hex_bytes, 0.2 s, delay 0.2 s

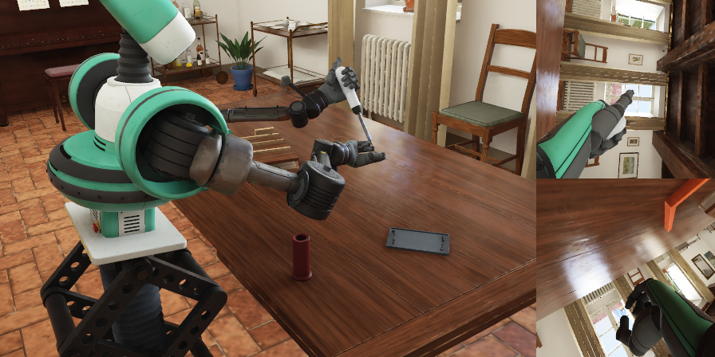R 304 564 1355, 100 -3 8, -5 48 87, 4, tips 18 33 106, 18 61 108, 6 43 74, -10 40 66, -22 39 59. L 239 330 1489, 72 -68 -15, -40 -22 -89, 0, tips 69 -94 79, 21 -35 77, 5 -29 66, -11 -27 62, -26 -32 68. Base. Camera 706, -2 41 91, 100 4 0

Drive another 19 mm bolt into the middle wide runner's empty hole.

8967798488CF8E493BF5480080080080080080080080080080080080080080080094979363B88E7758D7FFF800800800800800800800800800800800800800800800800800800
